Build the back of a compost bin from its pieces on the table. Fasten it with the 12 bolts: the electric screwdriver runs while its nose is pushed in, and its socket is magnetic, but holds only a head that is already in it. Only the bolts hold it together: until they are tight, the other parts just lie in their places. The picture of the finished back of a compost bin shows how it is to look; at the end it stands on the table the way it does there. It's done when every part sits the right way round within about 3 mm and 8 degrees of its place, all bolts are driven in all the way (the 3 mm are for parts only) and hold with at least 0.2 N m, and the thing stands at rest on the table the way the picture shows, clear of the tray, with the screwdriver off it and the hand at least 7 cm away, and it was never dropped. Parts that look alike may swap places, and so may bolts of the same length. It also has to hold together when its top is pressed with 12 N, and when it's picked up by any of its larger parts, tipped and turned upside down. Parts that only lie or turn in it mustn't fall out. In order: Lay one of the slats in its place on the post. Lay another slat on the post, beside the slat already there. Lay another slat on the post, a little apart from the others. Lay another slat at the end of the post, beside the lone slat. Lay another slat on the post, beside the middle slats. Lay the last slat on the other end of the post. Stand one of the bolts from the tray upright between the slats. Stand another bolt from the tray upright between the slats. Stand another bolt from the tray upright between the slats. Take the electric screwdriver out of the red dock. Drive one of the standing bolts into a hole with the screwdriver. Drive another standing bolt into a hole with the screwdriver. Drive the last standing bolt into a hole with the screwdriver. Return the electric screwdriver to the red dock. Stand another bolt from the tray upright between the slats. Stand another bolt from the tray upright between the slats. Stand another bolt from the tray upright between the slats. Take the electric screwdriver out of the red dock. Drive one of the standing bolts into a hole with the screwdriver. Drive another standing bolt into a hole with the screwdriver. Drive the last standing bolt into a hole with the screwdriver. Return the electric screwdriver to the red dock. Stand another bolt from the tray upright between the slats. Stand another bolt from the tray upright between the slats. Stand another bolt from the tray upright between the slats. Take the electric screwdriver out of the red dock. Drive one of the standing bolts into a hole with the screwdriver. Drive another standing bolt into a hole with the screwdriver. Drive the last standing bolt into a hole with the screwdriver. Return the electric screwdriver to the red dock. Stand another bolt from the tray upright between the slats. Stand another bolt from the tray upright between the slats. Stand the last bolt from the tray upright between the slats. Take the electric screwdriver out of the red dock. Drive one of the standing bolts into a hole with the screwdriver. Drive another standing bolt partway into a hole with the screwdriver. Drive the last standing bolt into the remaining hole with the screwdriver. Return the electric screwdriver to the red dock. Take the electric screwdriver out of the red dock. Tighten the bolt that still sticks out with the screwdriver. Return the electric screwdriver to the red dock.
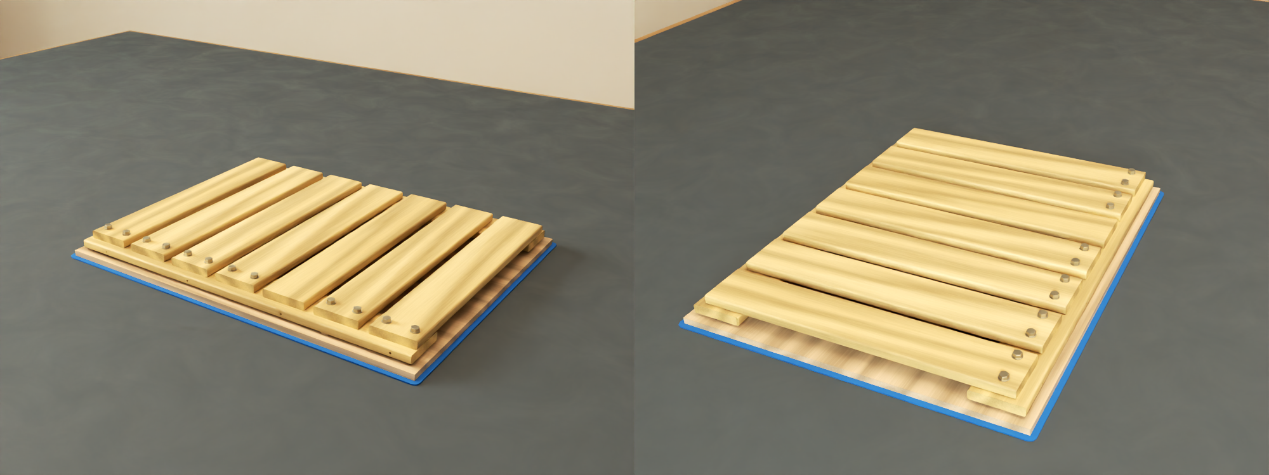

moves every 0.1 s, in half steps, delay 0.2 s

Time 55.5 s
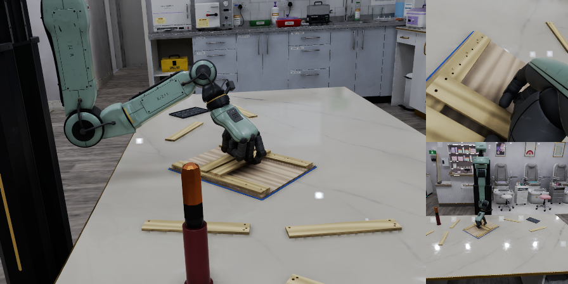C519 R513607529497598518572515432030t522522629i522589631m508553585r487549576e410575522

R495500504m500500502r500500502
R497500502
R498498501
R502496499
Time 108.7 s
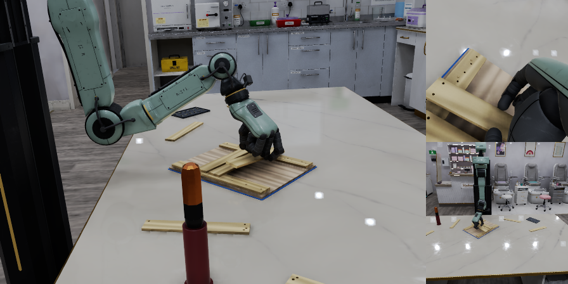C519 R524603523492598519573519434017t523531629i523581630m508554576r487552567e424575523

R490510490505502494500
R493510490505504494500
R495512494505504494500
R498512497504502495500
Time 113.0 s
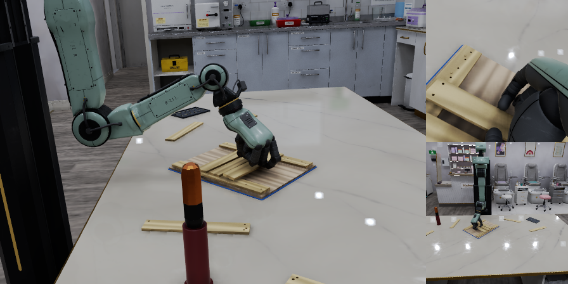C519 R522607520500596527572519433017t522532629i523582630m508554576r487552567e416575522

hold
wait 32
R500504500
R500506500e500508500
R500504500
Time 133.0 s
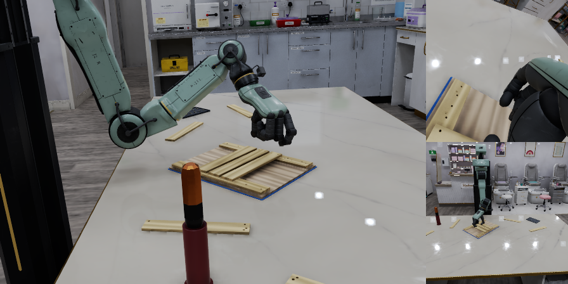C519 R533594522500600502563501422029t522523629i522590630m508552590r487548579e438582527

hold
hold
hold
hold
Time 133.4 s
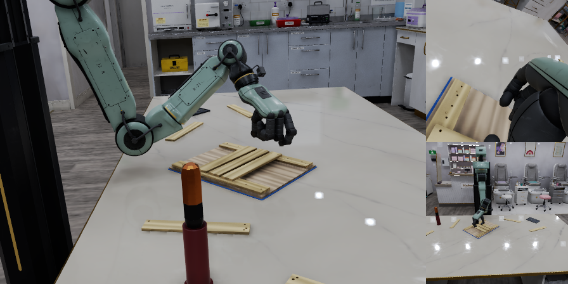C519 R533593522500600502563501422029t522523629i522590630m508552590r487548579e440585528

hold
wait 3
R500500503
R498502517500496500500
R493502538500492500500
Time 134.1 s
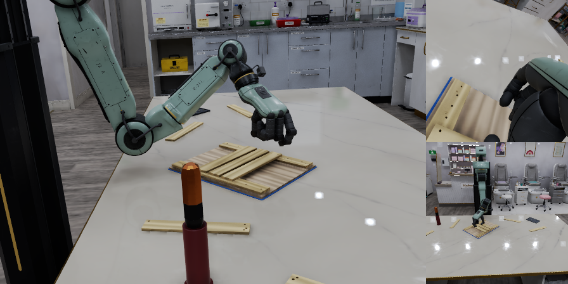C519 R533594522500600502563502422029t522523629i522590630m508552590r487548579e440585528

R491502564500486500500
R490504586500482500500
R491506597500478500500
R492506602500476500500
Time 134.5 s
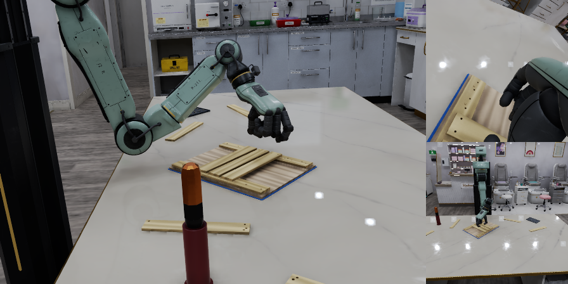C519 R531594535500600502570501429029t522523629i522590630m508552590r487548579e438585531

R492504602500478500500
R492504602503478500500
R492502602503476500500
R491502600503476500500
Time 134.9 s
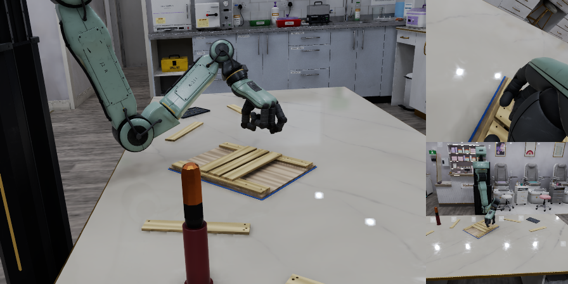C519 R530595558500600501582500442029t522523629i522590630m508552590r487548579e438584536

R491500600503478500500
R491498600501478502500
R490498603501478502500
R492500604503478500500
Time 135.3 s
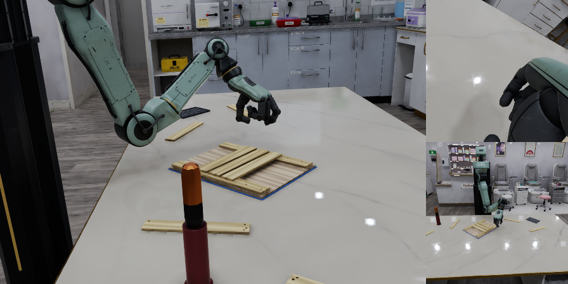C519 R527596580499600501590501457029t522523629i522590630m508552590r487548579e440583543

R492502602502476499500
R491502600502476499500
R491500600503478500500
R493498600503478500500
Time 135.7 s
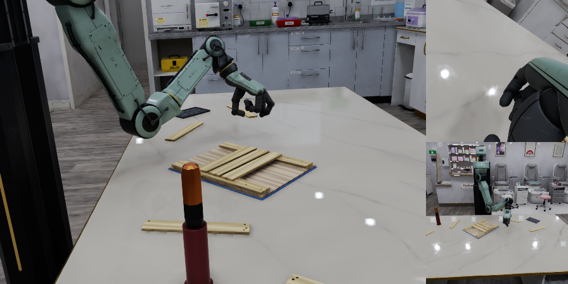C519 R525596603499600501597501474029t522523629i522590630m508552590r487548579e442580552

R492498602503478500500
R492500602502478499500
R491500600502478499500
R489500598503476500500
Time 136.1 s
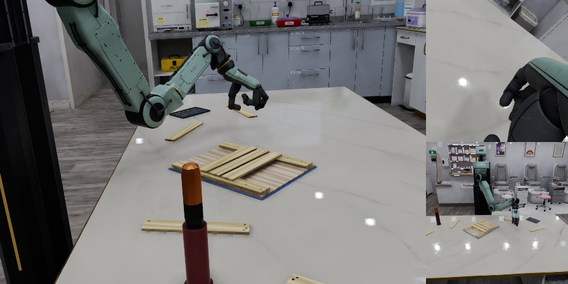C519 R523596626499600501600501490029t522523629i522590630m508552590r487548579e445575563

R491502597503476500500
R494506598502478499500
R493508600502478499500
R492508599503478500500
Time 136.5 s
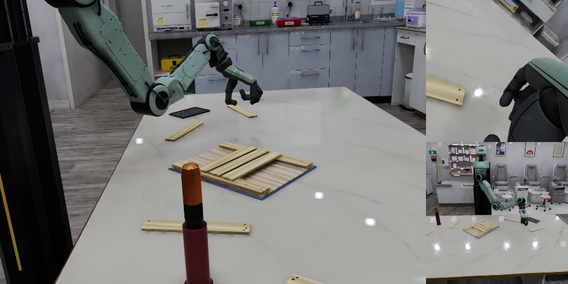C519 R521597648499600500600501508029t522523629i522590630m508552590r487548579e447568573

R491508597503478500500
R493512596503478500500
R496514594502478499500
R496514591503480498500
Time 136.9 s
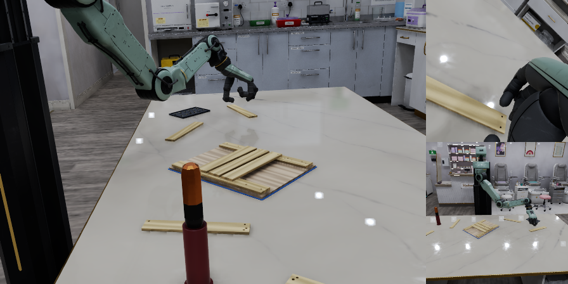C519 R519599670498600500597502525029t522523629i522590630m508552590r487548579e449558585

R496510574504484499500
R495508549503488500500
R498504524
R503500508503498498500
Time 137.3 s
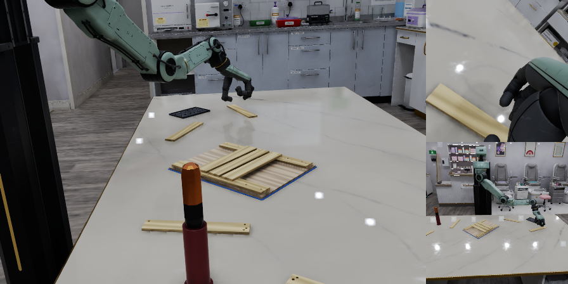C519 R517602687498600500593502537029t522523629i522590630m508552590r487548579e452547595

R503500500
hold
hold
hold
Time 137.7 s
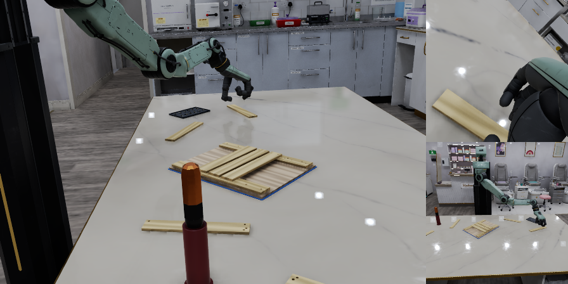C519 R517602688499600501593501538029t522523629i522590630m508552590r487548579e452547595

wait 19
R502504496
R507516492i500499500
R510526487500502500500
R512534486t500503500i500497499m500500499r500500499
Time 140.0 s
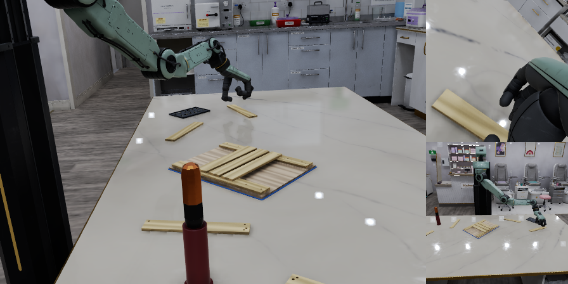C519 R518603687499600501593501538029t522523629i522590630m508552590r487548579e452547595

R512534489t500507498i501493498m500500496r500500497
R508530494t500509498i501492498r500500496
R503520498t500498500i500502501m500500501r500500501
R500514500t500495501r500500503
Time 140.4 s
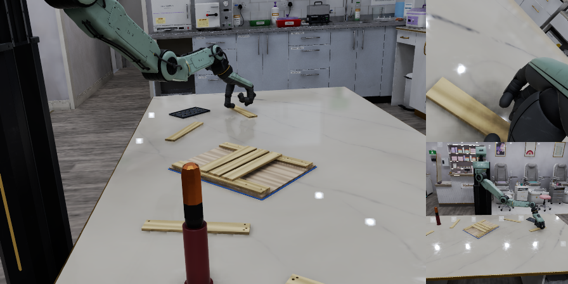C519 R520610685499600501593501537022t522527628i523585629m508552587r487548577e453548593

R500510500
Rt500495502
Rt500495503
hold
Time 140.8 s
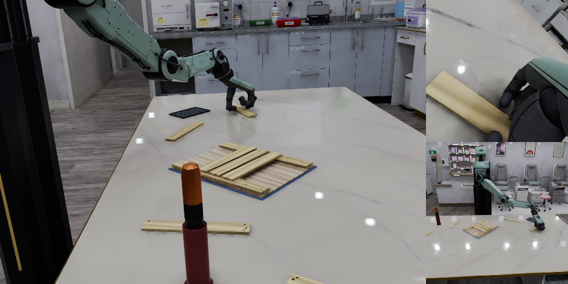C519 R521612685499600501593501537025t522526627i522588630m508552589r487548580e453547594

Rt500500501
R497502500t500501500
Rt500501500i499501501
Rt500502499i500498500
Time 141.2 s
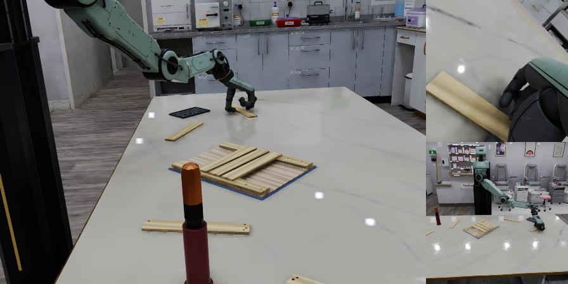C519 R521613685499600501593500537028t522523629i522588630m508552589r487548580e453548593

Ri500499500
R499504498t500504499i500497499m500500499r500500499
R497504500500502503500t501506499i501494499m500500496r500500496
Rt501507499i501493499
Rm500500496r500500496
Rt500497501i500501502m500500504r500500503
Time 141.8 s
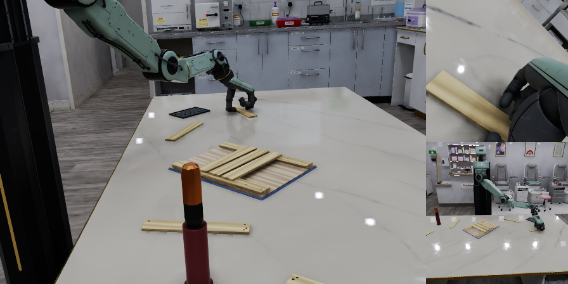C519 R520613685498600501593501536021t522528628i523584629m508552587r487548577e453547594

Rt500497501i500500501m500500504
Rt500499500i500498500m500500501r500500502
Rt500502500m500500497r500501497
Rt500503499i500497500m500500496r500500496
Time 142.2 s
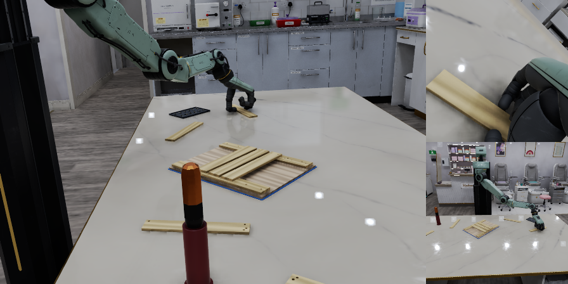C519 R520613685498600501593501536020t522528629i523582629m508552589r487548579e453547594

R500500500i500497500m500500496r500500496
Rt500503499m500500497r500501497
Rt500503500i500497500m500500497
Ri500496500
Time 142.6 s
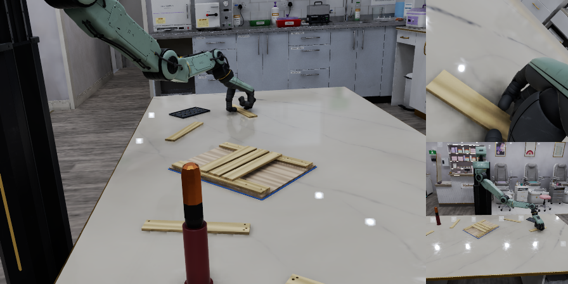C519 R520613685498600501593501536018t522530628i523581629m508552584r487549574e453547594

Rt500504499i501495499r500500499
Rm500501498r500500498
Rm500501498
Rt500505498i501494498m500501497r500501498
Rt500506498r500501498
